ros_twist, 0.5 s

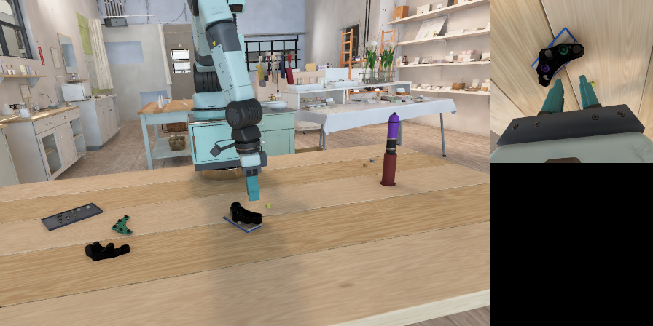R 406 27 69, 1 6 -100, -99 11 0, 32. Camera 1149 -133 392, -94 18 -29, 20 98 -6

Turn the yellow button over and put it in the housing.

twist: {linear: {x: -0.035, y: 0.054, z: -0.018}, angular: {x: 0.06, y: 0.02, z: 1.22}}
gripper: {position: 0.032}
